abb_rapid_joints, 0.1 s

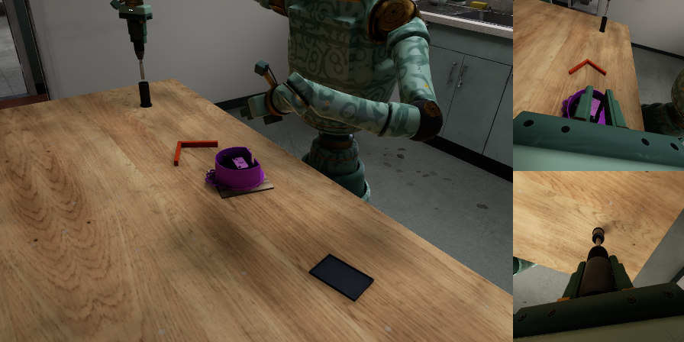R joints 125 68 -121 63 -113 107 -77, 488 -590 262, 0 0 -100, 58 -82 0, 37. L joints 50 48 -39 103 133 -80 147, 478 133 231, 0 -87 -50, -100 0 0, 20. Torso joints 305. Base. Camera 1035 951 649, -50 -70 -52, -82 57 2
T_ROB_R: MoveAbsJ [124.8,68.4,-121.1,63.4,-112.9,107.2,-77.0], vmax, fine, tool0;
T_ROB_R: g_MoveTo 37.2;
T_ROB_L: MoveAbsJ [49.8,48.4,-39.5,103.2,133.0,-80.4,146.9], vmax, fine, tool0;
T_ROB_L: g_MoveTo 19.6;
Set_torso [304.9];
Set_base [0.0,0.0,0.0];

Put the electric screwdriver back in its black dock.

T_ROB_R: MoveAbsJ [123.7,68.7,-120.8,63.9,-112.5,106.0,-76.2], vmax, fine, tool0;
T_ROB_R: g_MoveTo 27.2;
T_ROB_L: MoveAbsJ [49.8,48.5,-39.5,103.2,133.1,-80.4,146.9], vmax, fine, tool0;
